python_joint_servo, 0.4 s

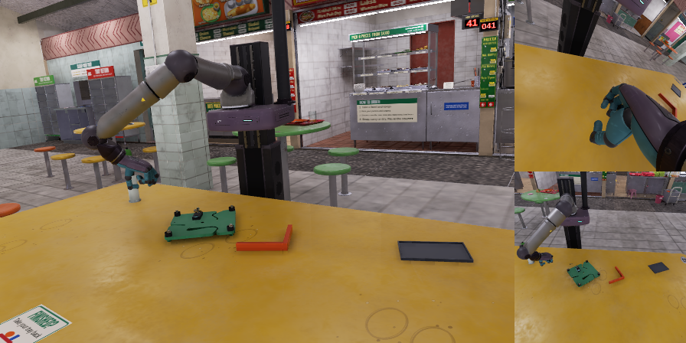R joints 0 81 -49 70 -129 -96 -3, 444 -188 94, -15 -6 -99, -65 76 5, 15, tips 17 25 106, 17 68 108, 6 43 74, -10 40 66, -22 39 59. Torso joints 772. Base. Camera 1481 742 421, -88 -42 -22, -41 91 -8
arm.servo_j([0.004, 1.409, -0.863, 1.222, -2.257, -1.668, -0.060])
arm.gripper.move(0.015)
arm.move_thumb(0.017, 0.025, 0.106)
arm.move_index(0.017, 0.068, 0.108)
arm.move_middle(0.006, 0.043, 0.074)
arm.move_ring(-0.010, 0.040, 0.066)
arm.move_little(-0.022, 0.039, 0.059)
torso.move(0.772)
base.move(0.000, 0.000, 0.000)

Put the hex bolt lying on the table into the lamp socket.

arm.servo_j([-0.174, 1.363, -0.839, 1.396, -2.325, -1.532, -0.277])
arm.gripper.move(0.010)
arm.move_thumb(0.017, 0.029, 0.106)
arm.move_index(0.018, 0.063, 0.108)
arm.move_little(-0.022, 0.039, 0.060)
